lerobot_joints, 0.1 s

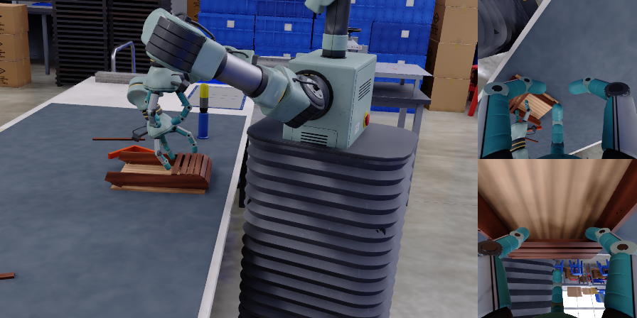R joints 93 -8 -125 44 -90 118 -80, 502 -17 71, -45 -18 -87, -6 -97 24, 100, tips 0 -58 147, 50 29 147, -50 29 146. L joints 137 57 -120 124 -97 105 121, 372 287 271, 0 0 -100, -8 100 0, 40, tips 0 28 132, 24 -14 133, -24 -14 133. Torso joints 300. Base. Camera -326 1429 652, 37 -87 -33, -91 -41 5
{"right_j1.pos": 93.0, "right_j2.pos": -7.6, "right_j3.pos": -124.6, "right_j4.pos": 43.5, "right_j5.pos": -90.1, "right_j6.pos": 118.4, "right_j7.pos": -79.8, "right_grip.pos": 70, "right_thumb_x.pos": 0.0, "right_thumb_y.pos": -57.9, "right_thumb_z.pos": 146.8, "right_index_x.pos": 50.0, "right_index_y.pos": 28.7, "right_index_z.pos": 146.8, "right_middle_x.pos": -50.0, "right_middle_y.pos": 29.0, "right_middle_z.pos": 146.4, "left_j1.pos": 136.6, "left_j2.pos": 57.4, "left_j3.pos": -119.6, "left_j4.pos": 123.7, "left_j5.pos": -97.5, "left_j6.pos": 104.6, "left_j7.pos": 120.8, "left_grip.pos": 28, "left_thumb_x.pos": 0.0, "left_thumb_y.pos": 27.7, "left_thumb_z.pos": 132.5, "left_index_x.pos": 23.9, "left_index_y.pos": -13.8, "left_index_z.pos": 132.6, "left_middle_x.pos": -24.3, "left_middle_y.pos": -13.8, "left_middle_z.pos": 132.6, "t1.pos": 299.6, "forward.pos": 0.0, "left.pos": 0.0, "turn_left.pos": 0.0}

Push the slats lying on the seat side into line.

{"right_j1.pos": 93.5, "right_j2.pos": -8.6, "right_j3.pos": -124.3, "right_j4.pos": 44.6, "right_j5.pos": -90.0, "right_j6.pos": 118.6, "right_j7.pos": -78.7, "right_grip.pos": 70, "right_thumb_x.pos": 0.0, "right_thumb_y.pos": -58.1, "right_thumb_z.pos": 146.2, "right_index_x.pos": 50.5, "right_index_y.pos": 28.8, "right_index_z.pos": 146.6, "right_middle_x.pos": -50.1, "right_middle_y.pos": 29.0, "right_middle_z.pos": 146.2, "left_j1.pos": 136.6, "left_j2.pos": 57.4, "left_j3.pos": -119.7, "left_j4.pos": 123.7, "left_j5.pos": -97.5, "left_j6.pos": 104.6, "left_j7.pos": 120.8, "left_grip.pos": 28, "left_thumb_x.pos": 0.0, "left_thumb_y.pos": 27.8, "left_thumb_z.pos": 132.5, "left_index_x.pos": 24.0, "left_index_y.pos": -13.8, "left_index_z.pos": 132.5, "left_middle_x.pos": -24.3, "left_middle_y.pos": -13.7, "left_middle_z.pos": 132.5, "t1.pos": 299.5, "forward.pos": 0.0, "left.pos": 0.0, "turn_left.pos": 0.0}
